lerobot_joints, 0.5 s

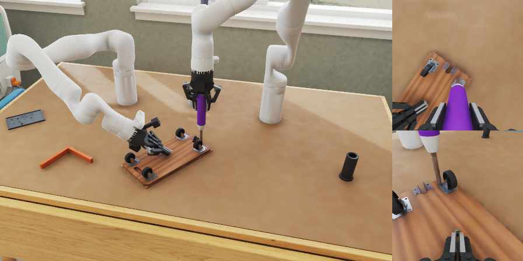R joints -28 80 -66 103 28 35 78, 430 -37 40, -26 72 -64, 94 34 0, 2. L joints -4 31 -65 108 31 62 106, 339 82 199, 0 0 -100, 0 100 0, 37. Camera 1430 303 868, -80 -18 -57, -22 98 0
{"right_j1.pos": -28.0, "right_j2.pos": 79.6, "right_j3.pos": -65.7, "right_j4.pos": 102.8, "right_j5.pos": 27.7, "right_j6.pos": 35.1, "right_j7.pos": 78.3, "right_grip.pos": 2, "left_j1.pos": -3.8, "left_j2.pos": 30.8, "left_j3.pos": -65.3, "left_j4.pos": 107.6, "left_j5.pos": 31.3, "left_j6.pos": 62.5, "left_j7.pos": 106.1, "left_grip.pos": 43}

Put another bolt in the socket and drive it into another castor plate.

{"right_j1.pos": -27.8, "right_j2.pos": 79.7, "right_j3.pos": -65.4, "right_j4.pos": 102.7, "right_j5.pos": 27.9, "right_j6.pos": 34.8, "right_j7.pos": 78.3, "right_grip.pos": 0, "left_j1.pos": -4.6, "left_j2.pos": 30.0, "left_j3.pos": -66.2, "left_j4.pos": 106.9, "left_j5.pos": 30.4, "left_j6.pos": 63.5, "left_j7.pos": 107.0, "left_grip.pos": 31}
